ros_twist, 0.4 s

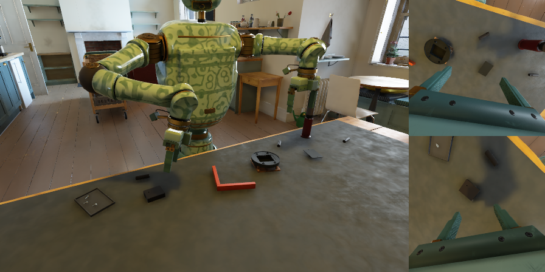R 460 -311 870, 0 -25 -97, -81 57 -14, 74. L 465 242 973, 0 0 -100, 0 100 0, 110. Base. Camera 1074 -507 1252, -81 42 -41, 46 89 -1

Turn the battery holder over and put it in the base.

right_twist: {linear: {x: -0.006, y: -0.090, z: -0.107}, angular: {x: -0.30, y: 0.31, z: 1.01}}
right_gripper: {position: 0.074}
left_twist: {linear: {x: 0.000, y: 0.000, z: 0.000}, angular: {x: 0.00, y: 0.00, z: 0.00}}
left_gripper: {position: 0.110}
cmd_vel: {linear: {x: 0.000, y: 0.000}, angular: {z: 0.000}}
